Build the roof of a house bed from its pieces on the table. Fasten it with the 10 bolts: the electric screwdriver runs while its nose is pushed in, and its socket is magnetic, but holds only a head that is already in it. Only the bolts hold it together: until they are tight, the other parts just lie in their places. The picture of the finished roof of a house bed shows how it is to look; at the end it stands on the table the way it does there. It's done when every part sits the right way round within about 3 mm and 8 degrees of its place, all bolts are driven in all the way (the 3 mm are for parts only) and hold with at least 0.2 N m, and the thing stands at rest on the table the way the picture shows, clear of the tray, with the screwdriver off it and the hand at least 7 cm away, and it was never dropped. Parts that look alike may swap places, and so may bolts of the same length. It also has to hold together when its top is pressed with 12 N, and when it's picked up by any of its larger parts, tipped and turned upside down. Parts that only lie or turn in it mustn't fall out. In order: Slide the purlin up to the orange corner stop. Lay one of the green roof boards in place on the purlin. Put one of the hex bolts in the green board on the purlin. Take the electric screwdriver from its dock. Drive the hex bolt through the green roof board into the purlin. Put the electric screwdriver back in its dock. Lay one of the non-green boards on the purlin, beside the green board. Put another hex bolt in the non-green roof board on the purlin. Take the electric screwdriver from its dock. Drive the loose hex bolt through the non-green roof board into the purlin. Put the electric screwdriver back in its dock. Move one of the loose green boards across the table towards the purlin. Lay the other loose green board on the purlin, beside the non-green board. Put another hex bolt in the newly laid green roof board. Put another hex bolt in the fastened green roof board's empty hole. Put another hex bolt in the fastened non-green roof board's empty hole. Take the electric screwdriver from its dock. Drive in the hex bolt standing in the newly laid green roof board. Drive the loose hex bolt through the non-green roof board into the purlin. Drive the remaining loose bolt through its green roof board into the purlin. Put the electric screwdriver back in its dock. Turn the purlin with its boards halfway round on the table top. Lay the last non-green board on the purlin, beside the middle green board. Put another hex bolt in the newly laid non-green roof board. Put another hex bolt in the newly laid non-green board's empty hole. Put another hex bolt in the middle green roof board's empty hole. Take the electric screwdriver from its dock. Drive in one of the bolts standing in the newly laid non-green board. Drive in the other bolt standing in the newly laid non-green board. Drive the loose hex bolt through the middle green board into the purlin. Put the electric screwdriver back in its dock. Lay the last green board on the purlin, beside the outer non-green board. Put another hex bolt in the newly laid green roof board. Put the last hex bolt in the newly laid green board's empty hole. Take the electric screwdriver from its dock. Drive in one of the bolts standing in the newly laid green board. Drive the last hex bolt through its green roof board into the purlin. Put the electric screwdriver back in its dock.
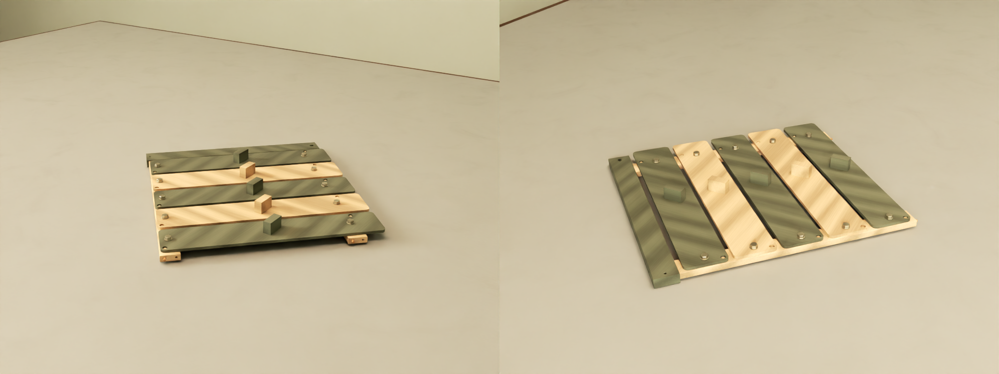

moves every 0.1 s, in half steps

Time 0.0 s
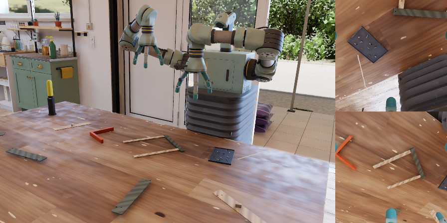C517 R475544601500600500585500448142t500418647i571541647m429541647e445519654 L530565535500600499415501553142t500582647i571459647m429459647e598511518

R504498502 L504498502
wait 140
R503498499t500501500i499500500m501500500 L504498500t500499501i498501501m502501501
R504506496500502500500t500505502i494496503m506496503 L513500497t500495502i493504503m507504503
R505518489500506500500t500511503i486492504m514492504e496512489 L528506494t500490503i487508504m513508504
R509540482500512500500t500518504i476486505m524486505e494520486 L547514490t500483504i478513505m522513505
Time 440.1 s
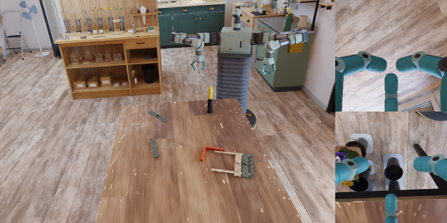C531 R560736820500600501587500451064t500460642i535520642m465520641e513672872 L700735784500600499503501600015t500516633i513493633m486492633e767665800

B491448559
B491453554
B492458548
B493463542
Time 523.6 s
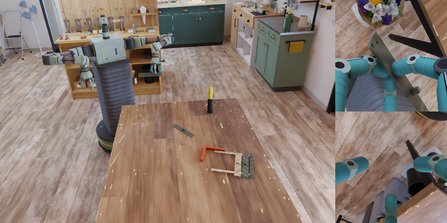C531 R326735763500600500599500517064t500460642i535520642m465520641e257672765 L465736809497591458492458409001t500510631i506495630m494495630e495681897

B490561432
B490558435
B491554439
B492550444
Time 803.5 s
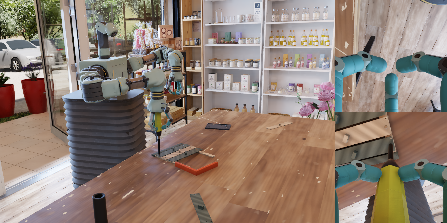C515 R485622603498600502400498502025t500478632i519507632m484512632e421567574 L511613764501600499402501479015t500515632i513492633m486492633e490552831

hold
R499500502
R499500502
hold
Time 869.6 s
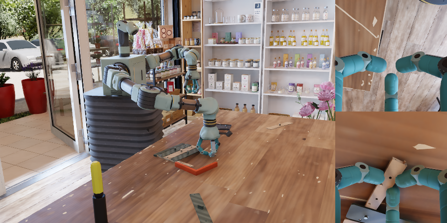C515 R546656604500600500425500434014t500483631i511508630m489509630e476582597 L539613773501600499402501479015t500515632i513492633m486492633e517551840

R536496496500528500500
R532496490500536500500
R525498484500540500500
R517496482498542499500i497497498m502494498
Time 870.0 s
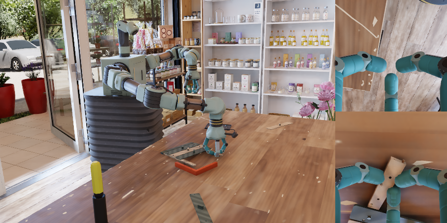C515 R552656602500600501413500451013t500483631i510508629m490510630e482583602 L539613773501600499402501479015t500515632i513492633m486492633e517551840

R507496479498544499500
R500496479498544499500
R490496481500544500500m502494497
R484496483500544500500
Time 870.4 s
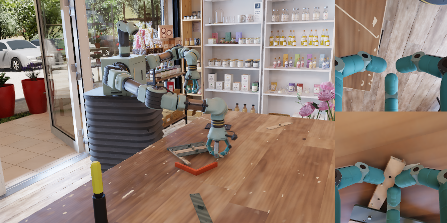C515 R553656598500600500403500477013t500483631i511508630m490509630e483584602 L539613773501600499402501479015t500515632i513492633m486492633e517551840

R478496482500544500500m501493497
R474496484500544500500
R469496486500544500500
R465498488500544500500
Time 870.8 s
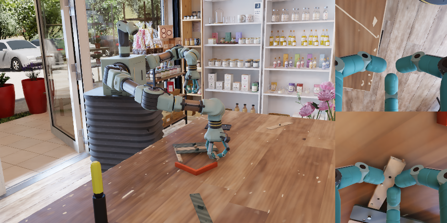C515 R548655595500600500400500506013t500482631i511508630m490509630e479584599 L539613773501600499402501479015t500515632i513492633m486492633e517551840

R460498490500544500500
R457496491500544500500
R455496492500544500500
R452498492500542500500
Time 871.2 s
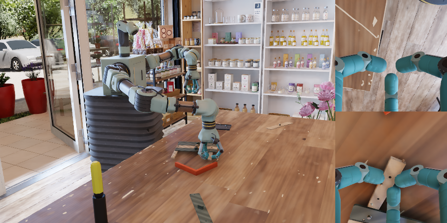C515 R541655593500600500406500534013t500482631i510508630m490509630e471585594 L539613773501600499402501479015t500515632i513492633m486492633e517551840

R450498496500542500500m501493497
R449496498500544500500
R448498500502544501500m501492497
R447498501502544501500
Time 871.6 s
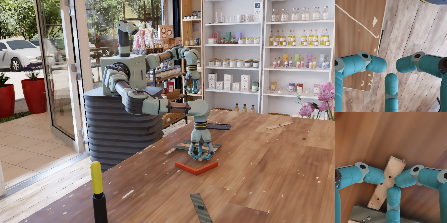C515 R531656592500600500419500559013t500482632i510507630m490509630e462585589 L539613773501600499402501479015t500515632i513492633m486492633e517551840

R448498504500544500500
R447498506500544500500
R446498508500544500500
R443498508502544501500
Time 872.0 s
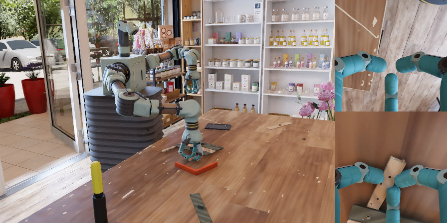C515 R522656593500600500439501579013t500482632i510507630m490509630e452586586 L539613773501600499402501479015t500515632i513492633m486492633e517551840

R444498511502544501500
R446498512500544500500
R450498514500544500500m500492497
R451496515500542500500
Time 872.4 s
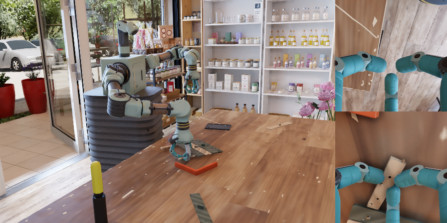C515 R512656596500600499464501593013t500482632i510507630m490509630e443586583 L539613773501600499402501479015t500515632i513492633m486492633e517551840

R455496517502542501500
R457496518501544503500i497498498
R459498517502544501500
R463498519500544500500
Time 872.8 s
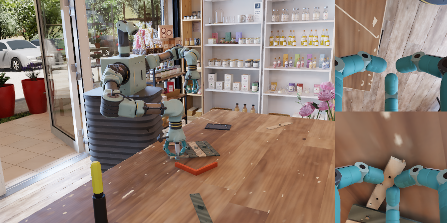C515 R504656599500600500491500600013t500482632i510507630m490509630e436586582 L539613773501600499402501479015t500515632i513492633m486492633e517551840

R466498521500544500500m501492497
R469496524500544500500
R472496523500544500500
R474496523500544500500
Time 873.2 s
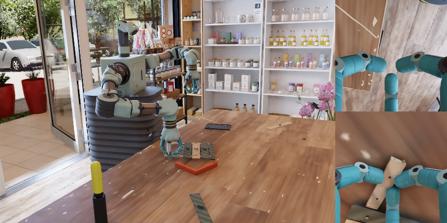C515 R498656603500600500520500598013t500482632i510508630m490509630e432586582 L539613773501600499402501479015t500515632i513492633m486492633e517551840

R480496521500544500500
R484498521502544501500m501491497
R490498519502544501500
R494500520500542500500
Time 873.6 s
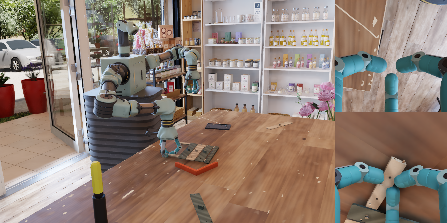C515 R495656607500600500547500588013t500482632i510508630m489508630e430586582 L539613773501600499402501479015t500515632i513492633m486492633e517551840

R498498517500542500500
R500496516500542500500
R500496513500538500500
R498496508500534500500
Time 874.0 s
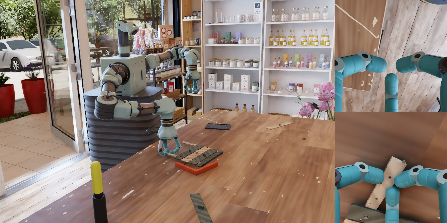C515 R495656610499600500569500573013t500482632i510507630m489508630e431588582 L539613773501600499402501479015t500515632i513492633m486492633e517551840

R496496500500526500500
R491498495500522500500i498498498
R487498491500516500500
R483498489501512498500
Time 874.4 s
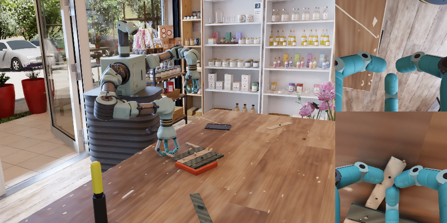C515 R494656609499600500579501562013t500482632i510507630m489508630e430588582 L539613773501600499402501479015t500515632i513492633m486492633e517551840

R486496488501510498500
R489498492500508500500
R491498495
R493498496500504500500m500492497
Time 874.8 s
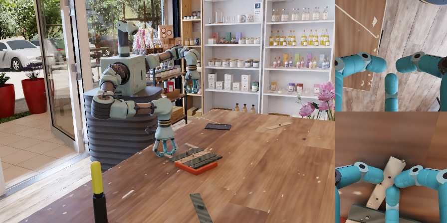C515 R492656607500600500582500558013t500482632i510507630m490508630e427587582 L539613773501600499402501479015t500515632i513492633m486492633e517551840

R496498500
hold
Rm500491497
Ri499498498
hold
hold
hold
hold
hold
hold
hold
hold
hold
Rt500506496
hold
hold
hold
hold
hold
Ri499498499
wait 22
Ri499497499
hold
hold
hold
hold
hold
hold
R497498501
R497500501
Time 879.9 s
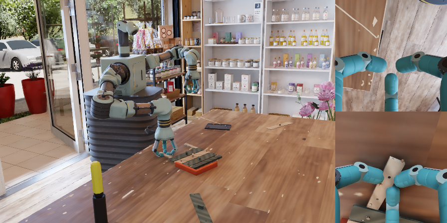C515 R492656607500600500582500557013t500482631i510507630m490508630e427587582 L539613773501600499402501479015t500515632i513492633m486492633e517551840

hold
R497500501500500500500t500504498i499498499m501496499
Rt500501500i500499500m500499500
Rt500499500i501501500m499500500
Rt500497500i502501500m497501500
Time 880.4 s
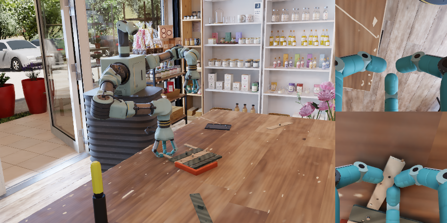C515 R492656607500600500582500557014t500481632i510507630m490509630e427587582 L539613773501600499402501479015t500515632i513492633m486492633e517551840

Rt500496500i503502500m496501500
Rt500495499i507503500m493503500
R500498500t500495500i509504501m490503501
Rt500498501i508503502m490503502
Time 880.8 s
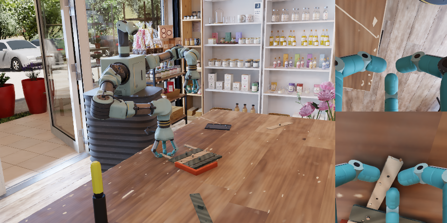C515 R492656607500600500582500557027t500475631i516510630m483512630e427587582 L539613773501600499402501479015t500515632i513492633m486492633e517551840

Rm494501502
Rm498500502
Ri502501501m500500501
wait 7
R497496501
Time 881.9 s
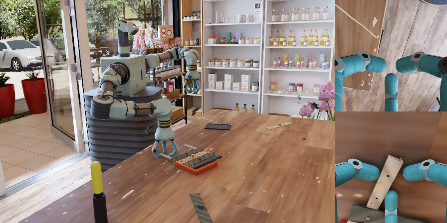C515 R492656607500600500582500557035t500475633i522513633m478513633e427587582 L539613773501600499402501479015t500515632i513492633m486492633e517551840

R497490501
R497478501
R500458500
R500440500
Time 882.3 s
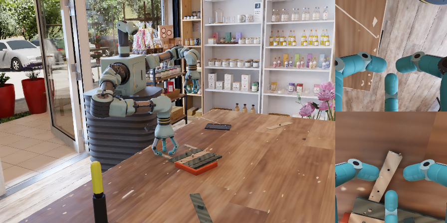C515 R492652607500600500582500557035t500475633i522513633m478513633e427586582 L539613773501600499402501479015t500515632i513492633m486492633e517551840

R497428501
R496430500
R496446500
R497464501
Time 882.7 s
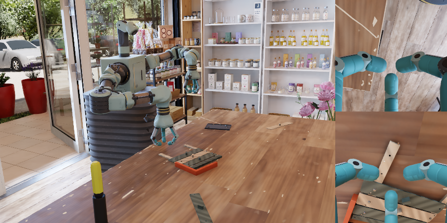C515 R491640607500600500582500557035t500475633i522513633m478513633e426581581 L539613773501600499402501479015t500515632i513492633m486492633e517551840

hold
R499492502
hold
hold
R497498501
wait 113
R496496498t500499500
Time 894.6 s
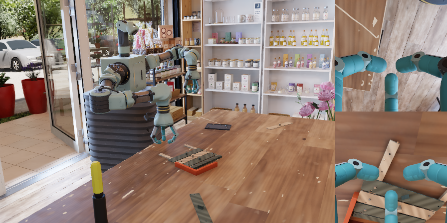C515 R491639607500600500582500557035t500475633i522513633m478513633e426581581 L539613773501600499402501479015t500515632i513492633m486492633e517551840

R491496491500498500500
R484494478500496500500t500498500i502501500m499501500
R472490458500492500500
R463488437498488499500t500498500i503501500m498501500
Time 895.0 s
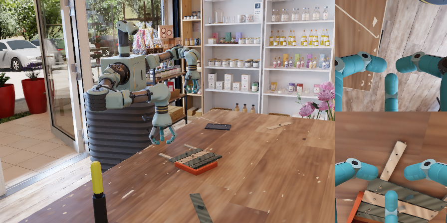C515 R490639604499600500581500558037t500473633i523513633m477513633e422578580 L539613773501600499402501479015t500515632i513492633m486492633e517551840

R452486420498484499500t500498500m498501500
R446486410500482500500t500497500i502501500m497501500
R443484404500480500500
R441484403500480500500t500497500i502502500m497502500
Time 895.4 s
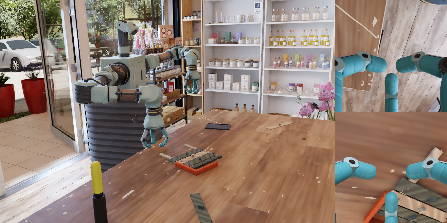C515 R480636587500600500574500568043t500470633i525514633m475515633e410569581 L538613773501600499402501479015t500515632i513492633m486492633e517551840

R441482403498480499500
R441482403498482499500t500497501i503502501m497502501
R443484404498482499500
R443486404500482500500t500498502i503502503m497501503
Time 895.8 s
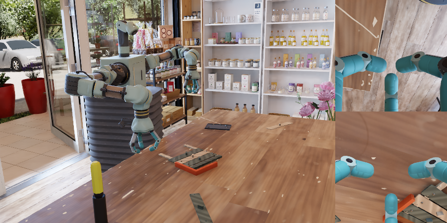C515 R469633568500600500565500576049t500467633i528516633m472517633e401561583 L539613773501600499402501479015t500515632i513492633m486492633e517551840

R442484405500480500500
R442482405500480500500t500498504i503501504m498501504
R442484405498480499500t500497504
R444486409497482501500t500497503i502501503m498501503
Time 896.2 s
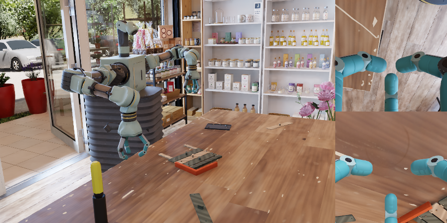C515 R459631552500600501556499583055t500465636i531518637m469518637e398558584 L539613773501600499402501479015t500515632i513492633m486492633e517551840

R448488418497484501500
R459490433499486502500t500498501m499501501
R469492452500490500500
R481494472498494499500
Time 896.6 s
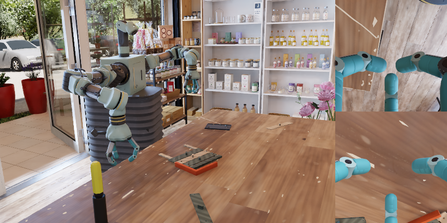C515 R450630537500600500547500588059t500463639i533519639m467519639e400559583 L538613773501600499402501479015t500515632i513492633m486492633e517551840

R489494487
hold
hold
hold
hold
